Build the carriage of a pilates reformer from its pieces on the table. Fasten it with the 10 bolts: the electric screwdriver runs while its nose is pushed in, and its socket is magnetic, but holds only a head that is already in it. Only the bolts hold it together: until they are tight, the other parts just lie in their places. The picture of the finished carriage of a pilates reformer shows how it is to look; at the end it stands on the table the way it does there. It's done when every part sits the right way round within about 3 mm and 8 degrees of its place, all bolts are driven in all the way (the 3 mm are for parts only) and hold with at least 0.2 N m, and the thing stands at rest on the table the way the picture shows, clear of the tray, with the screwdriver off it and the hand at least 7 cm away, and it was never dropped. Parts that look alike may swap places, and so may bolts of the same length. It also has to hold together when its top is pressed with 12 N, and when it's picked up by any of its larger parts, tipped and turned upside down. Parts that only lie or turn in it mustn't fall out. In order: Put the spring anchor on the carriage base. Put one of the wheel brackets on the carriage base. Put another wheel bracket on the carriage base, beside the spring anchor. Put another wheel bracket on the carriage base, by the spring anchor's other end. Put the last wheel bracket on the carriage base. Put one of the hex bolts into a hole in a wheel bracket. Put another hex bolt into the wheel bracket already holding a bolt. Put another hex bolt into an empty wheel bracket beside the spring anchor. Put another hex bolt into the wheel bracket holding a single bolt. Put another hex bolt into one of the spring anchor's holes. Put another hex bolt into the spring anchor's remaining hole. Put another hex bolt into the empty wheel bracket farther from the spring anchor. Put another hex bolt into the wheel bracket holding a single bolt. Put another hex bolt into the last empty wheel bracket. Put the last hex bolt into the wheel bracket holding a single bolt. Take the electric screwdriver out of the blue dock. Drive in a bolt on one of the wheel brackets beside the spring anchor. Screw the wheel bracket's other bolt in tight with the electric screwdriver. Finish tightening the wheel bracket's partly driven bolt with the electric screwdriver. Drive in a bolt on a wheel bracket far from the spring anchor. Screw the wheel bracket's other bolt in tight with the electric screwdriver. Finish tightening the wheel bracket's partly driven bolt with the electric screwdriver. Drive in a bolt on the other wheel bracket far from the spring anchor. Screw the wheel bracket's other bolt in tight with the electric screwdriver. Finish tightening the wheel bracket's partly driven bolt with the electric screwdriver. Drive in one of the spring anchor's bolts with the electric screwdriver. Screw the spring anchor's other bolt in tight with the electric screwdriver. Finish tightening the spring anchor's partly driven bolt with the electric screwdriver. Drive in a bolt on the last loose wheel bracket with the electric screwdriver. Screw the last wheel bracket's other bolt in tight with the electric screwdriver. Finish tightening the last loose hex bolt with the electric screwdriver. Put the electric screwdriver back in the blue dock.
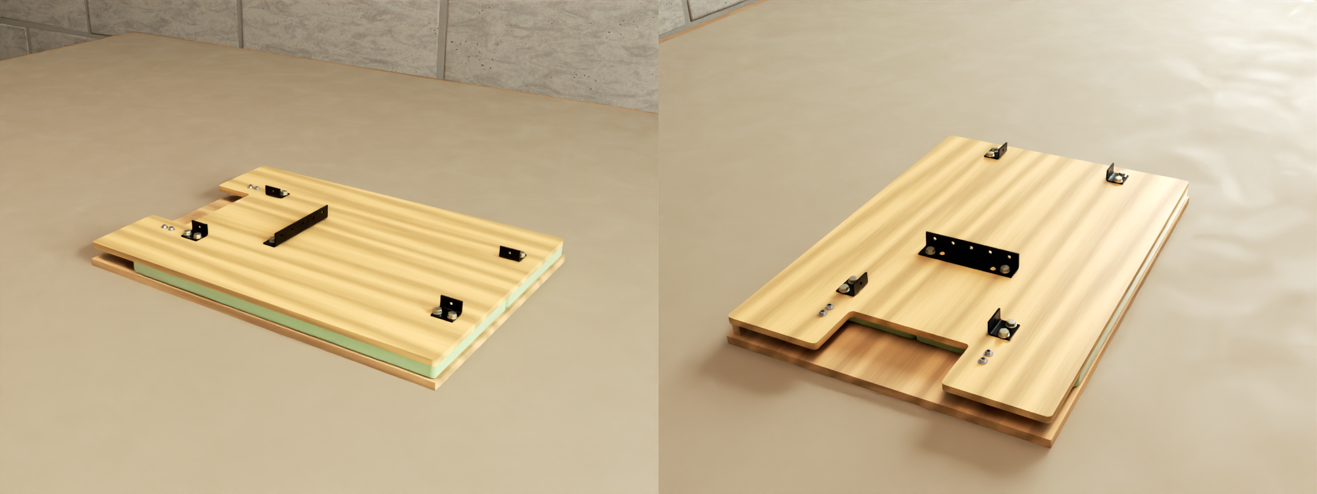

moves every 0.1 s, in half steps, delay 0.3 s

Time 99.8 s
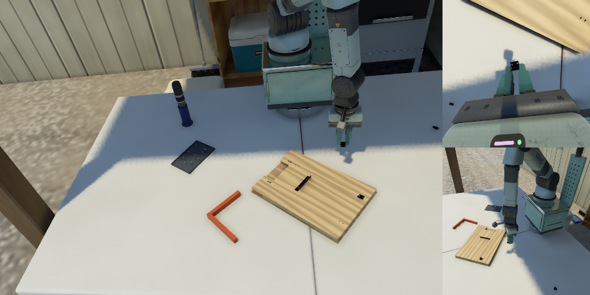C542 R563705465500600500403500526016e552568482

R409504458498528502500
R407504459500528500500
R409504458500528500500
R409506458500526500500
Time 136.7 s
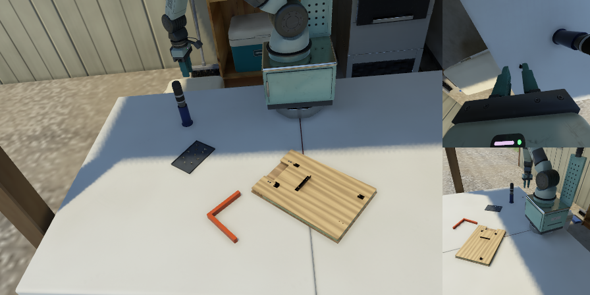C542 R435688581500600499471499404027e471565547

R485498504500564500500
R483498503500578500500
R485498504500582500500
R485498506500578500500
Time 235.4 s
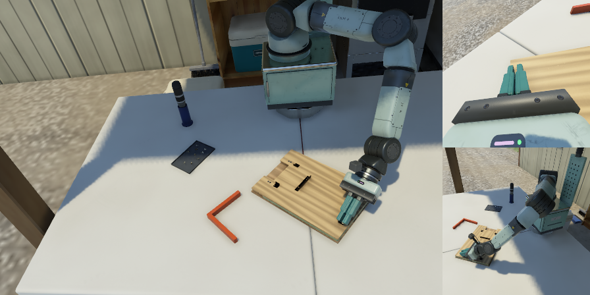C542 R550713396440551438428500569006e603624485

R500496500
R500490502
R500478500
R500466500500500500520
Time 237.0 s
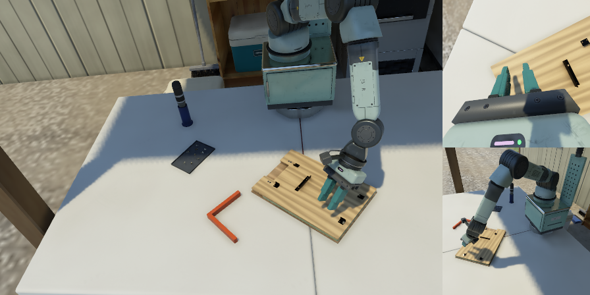C542 R539704409455587480461500592029e559588470

R454500547499570482500
R455498542498572486500
R453498541496574487500
R453500541496572489500
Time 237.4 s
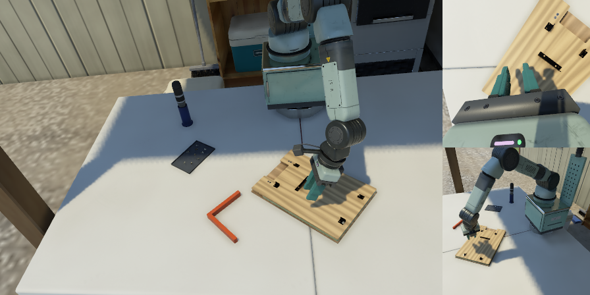C542 R529704419466594503511501599029e546585469

R451500541494574489500
R451500543493574491500
R451498543493576493500
R453498541493574495500
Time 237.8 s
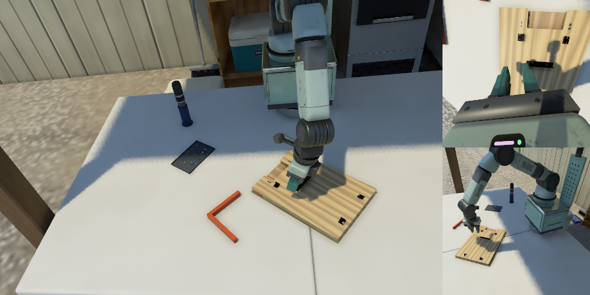C542 R519704428481597515562500578029e534582470

R449498541492576497500
R452500535492574499500
R450498533492576501500
R448498534492576501500
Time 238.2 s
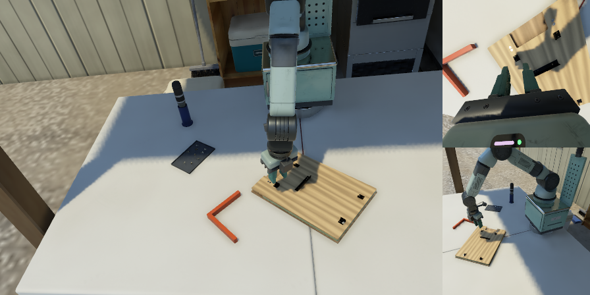C542 R510703436493598516593500538029e527579473

R448500536492578501500
R452500535493576503500
R450500537495578503500e482492511
R447500540495578503500
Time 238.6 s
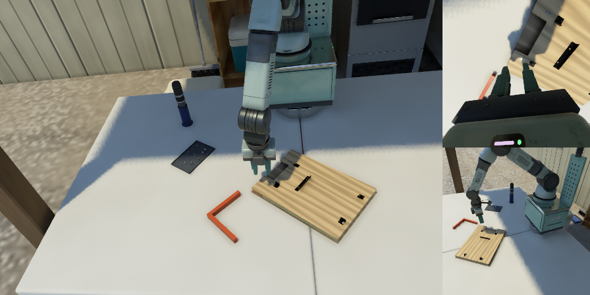C542 R499703444502599511598500480029e518576477

R445498542495578505500
R443496538497578506500
R441498539497580506500
R443500542497578506500
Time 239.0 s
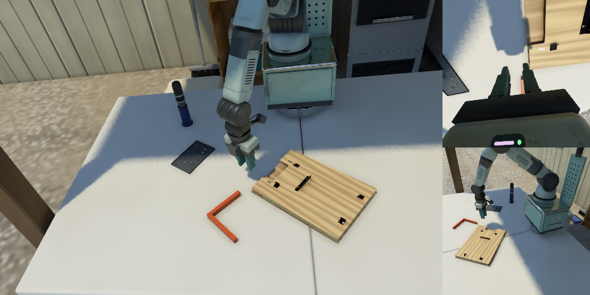C542 R486703454504600504564500423029e512573481

R447500544499578504500
R448502547501578504500
R444504548501580504500
R442504546501580504500
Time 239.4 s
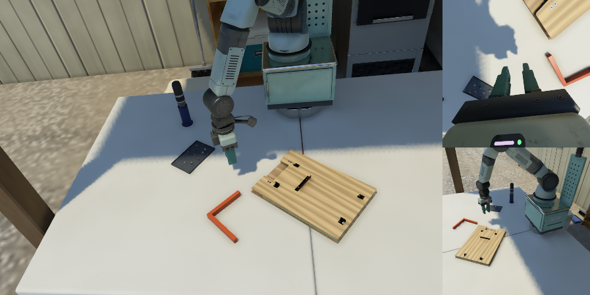C542 R475703461501600500515500401029e508573482

R443506544503578505500
R440508545503580505500
R436510545503580505500
R434514544502578502500
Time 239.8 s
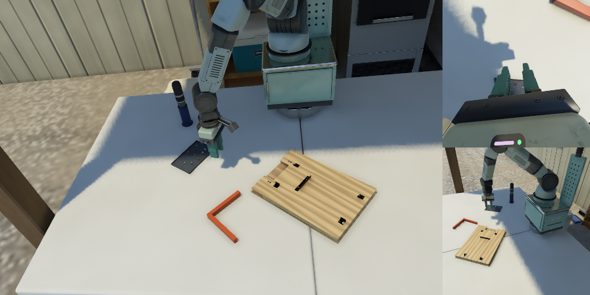C542 R463703472499600501456500410029e505575482

R436526549502574502500
R439538551504566501500
R455542540502544500500
R479538519
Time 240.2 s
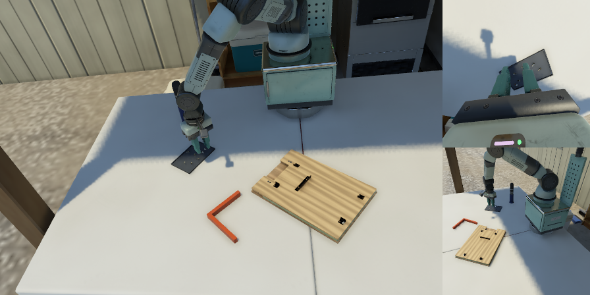C542 R447706483498600504409500459029e497585479

R495526505
hold
hold
R500500500
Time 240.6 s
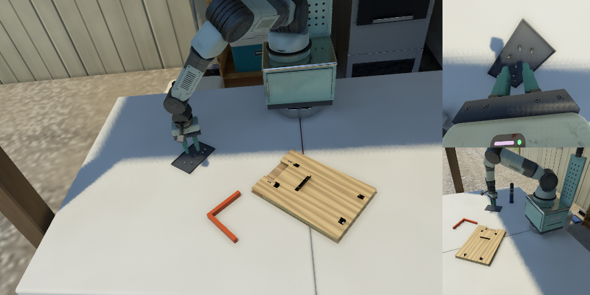C542 R439715490500600506401500484029e491593479

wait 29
R500502500500502500496
R502506498
R504508499500500500500
R504510499500500500496
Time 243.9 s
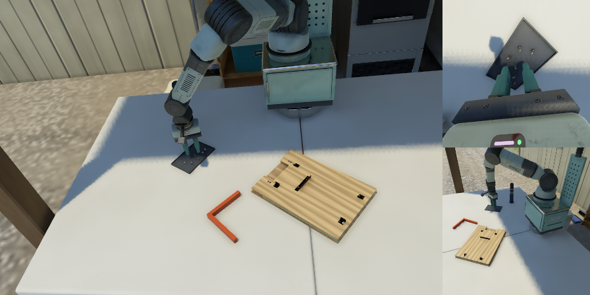C542 R439715490499600506401500484029e490593479

R504512499500500500500
R502512498500500500496
R500512500
R500512500500500500496
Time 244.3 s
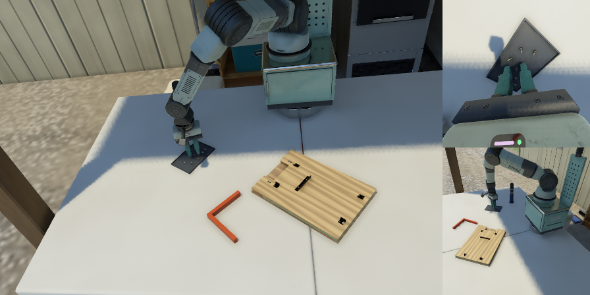C542 R440717490499600506401500484021e490594479

R500508500
R500506500
R500508500
R500508500
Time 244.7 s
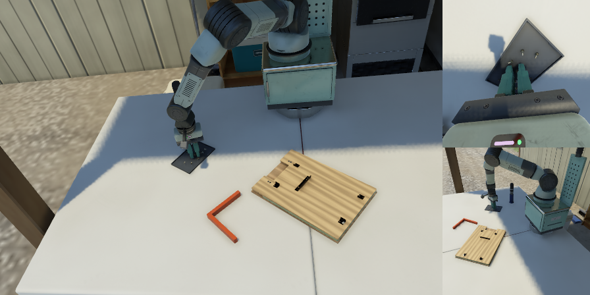C542 R440720489499600506401500484013e489596479

R500504498
R500502498500500500503
R501502494
R501502492
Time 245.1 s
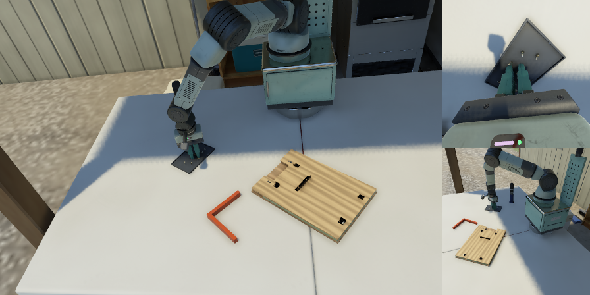C542 R440721489499600506401500484013e489597478

R502502490500500500496
R501502492
R501502496500500500497
R500504498
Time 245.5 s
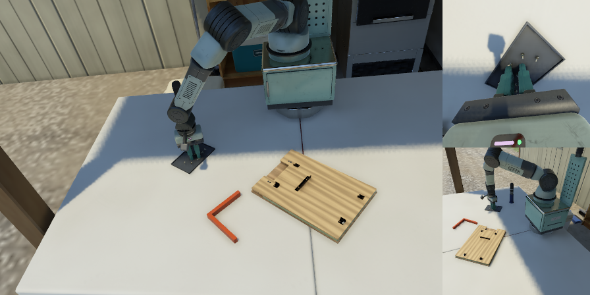C542 R440721488499600506401500484013e490598478

R500500500
hold
hold
hold
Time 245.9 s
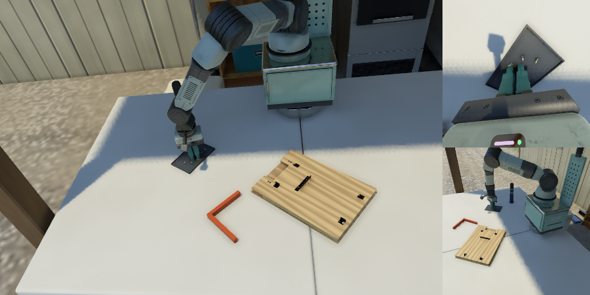C542 R440721488499600506401500485010e490598478

hold
hold
R500500500
hold
hold
R500500500500500500497
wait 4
R500500498500500500497
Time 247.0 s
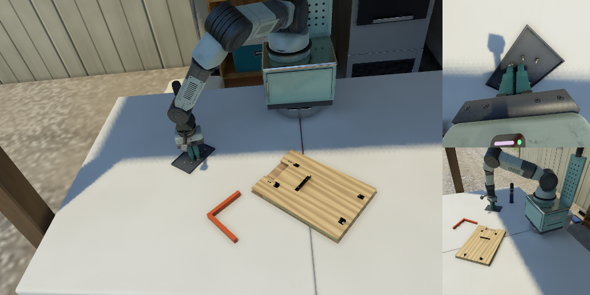C542 R440721488499600506401500484007e490598478

hold
R500500500
hold
R500500500500500500505
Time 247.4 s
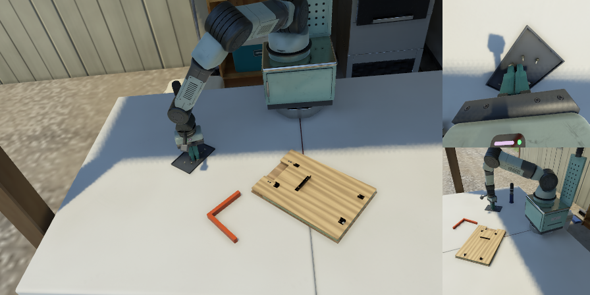C542 R440721487499600506401500484006e490598478

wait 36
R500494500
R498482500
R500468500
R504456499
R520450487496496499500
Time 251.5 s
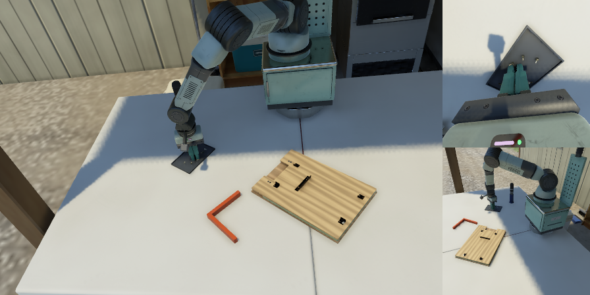C542 R440720487499600506401500484006e490598478

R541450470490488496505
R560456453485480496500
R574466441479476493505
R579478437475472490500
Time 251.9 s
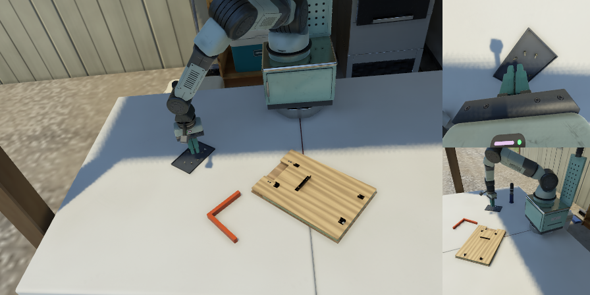C542 R445709484499600502402500480007e496587480

R579484435471470489500
R577488435472470487500
R581488434472468485500
R583490436472468484500
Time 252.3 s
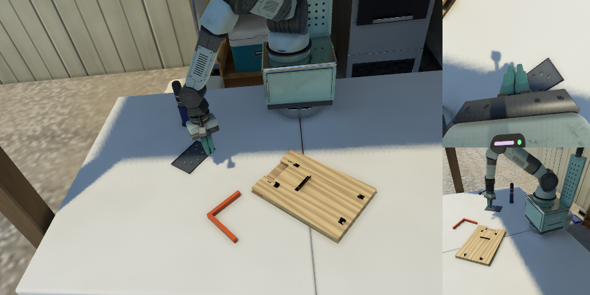C542 R462704471507599485408500460006e498575486

R587494435474466482500e490504502
R588496439477466480500
R588498441477468478500
R587496439477468476500
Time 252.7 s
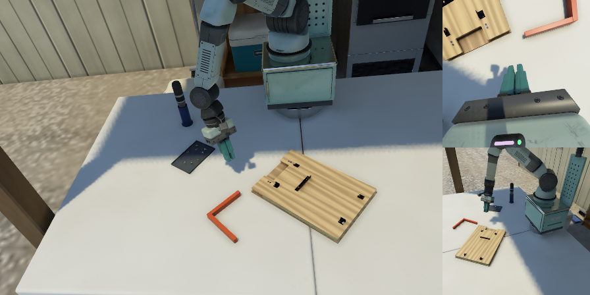C542 R478701458521593470419500441006e495572490

R587492437480468475500
R587492439482468475500
R588494439482466473500
R584498442484468471500
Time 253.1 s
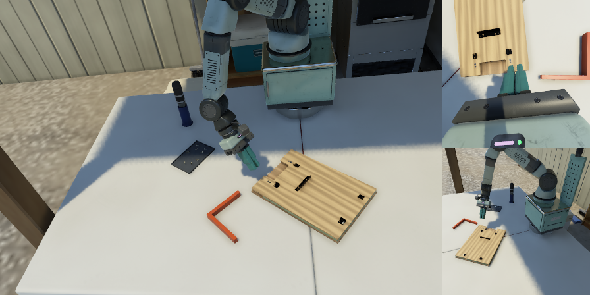C542 R500700442547580464439500421006e493578487

R584500442486468472500
R586502443488468472500
R583502446490470472500
R583506448492470470500
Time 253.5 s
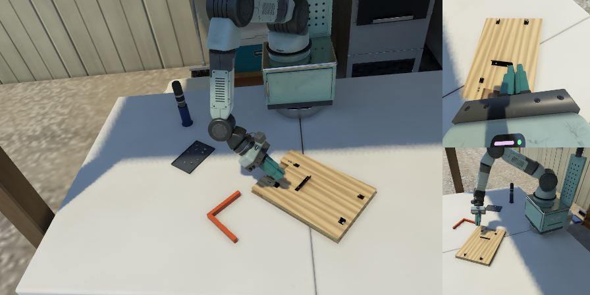C542 R519699429572563470462500408006e493590479

R581510450494470471500
R579516450496472473500
R575522447497478477500
R555528458498486486500
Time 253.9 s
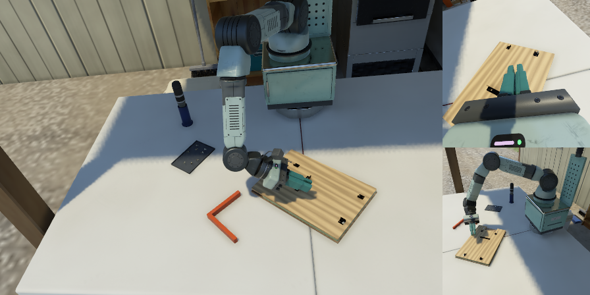C542 R537701417589544487485501401006e497608470

R530534478
R509528491
R501512496498502500500
hold
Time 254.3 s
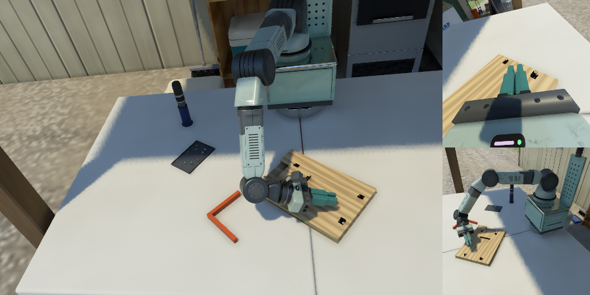C542 R549706409594534498498501400006e503624465

hold
hold
hold
hold
hold
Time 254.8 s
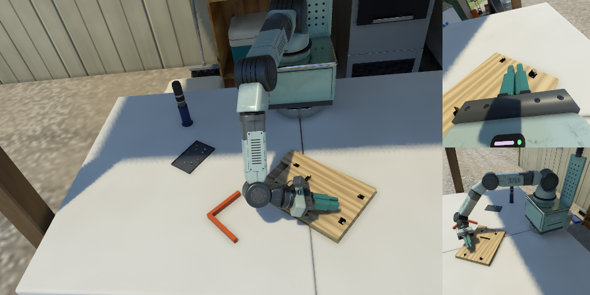C542 R550708408594533497497500400006e504629465

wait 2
R502500486
R505500470
R508502465
R506504464
R504510474
R504512486
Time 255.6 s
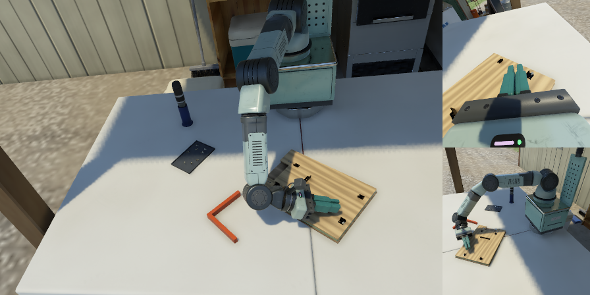C542 R550708405594534497497500400006e506632464

R501512494
R500508498
R500508502
R500506502
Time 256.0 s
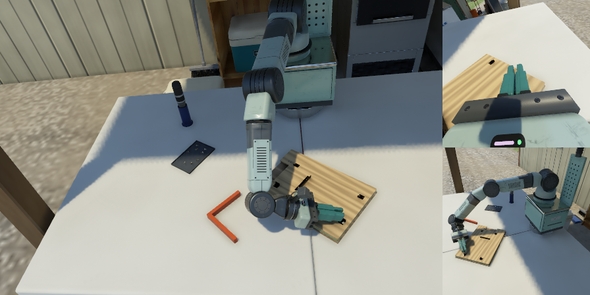C542 R551710400594533497497500400006e509640464

hold
hold
hold
hold
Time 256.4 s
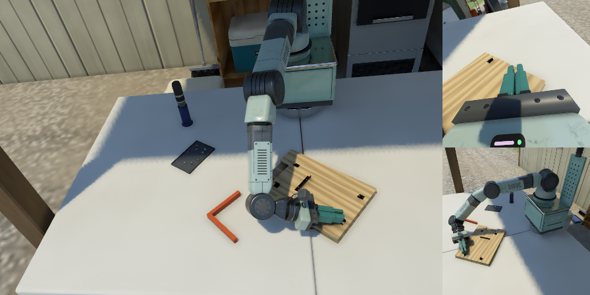C542 R551712400594533497497500400006e509641464

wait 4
R502500498
R502502498
R500504500
R498504500
hold
hold
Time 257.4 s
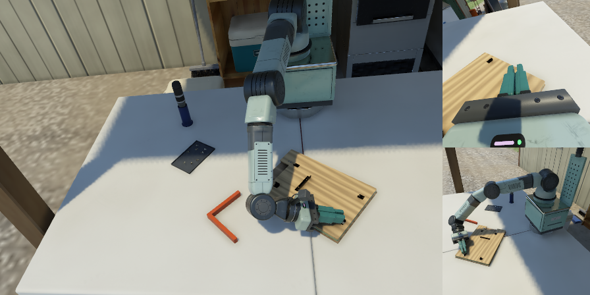C542 R552712399594533497497500400006e509642464

hold
hold
hold
hold
